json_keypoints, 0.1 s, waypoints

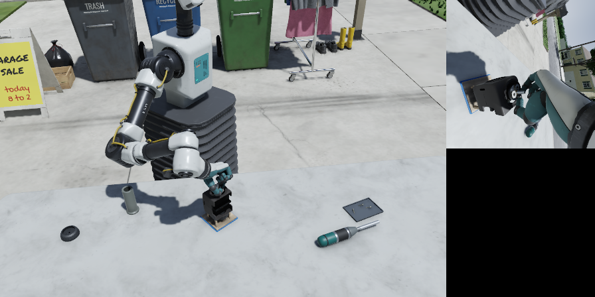R 448 -331 897, 40 16 -90, -36 93 0, 3, tips 17 34 106, 18 60 107, 7 44 65, -10 42 58, -22 41 53. Base. Camera 1084 -1046 1750, -54 61 -58, 78 63 -6
{"arm": {"points": [400.6, -349.9, 1006.0, 452.3, -342.0, 897.4, 444.0, -320.6, 897.4], "thumb": [17.4, 34.4, 105.7], "index": [18.1, 60.2, 107.3], "middle": [6.6, 44.3, 65.3], "ring": [-9.9, 41.7, 58.3], "little": [-21.5, 41.0, 53.0]}, "base": [0.0, 0.0, 0.000]}

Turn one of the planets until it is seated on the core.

{"arm": {"points": [401.7, -349.8, 1005.0, 452.0, -340.7, 895.9, 444.8, -321.9, 896.0], "thumb": [17.6, 36.6, 104.7], "index": [18.1, 57.3, 106.2], "middle": [6.7, 44.3, 65.2], "ring": [-10.0, 41.5, 58.8], "little": [-21.2, 40.9, 53.1]}, "base": [0.0, -0.4, 0.001]}
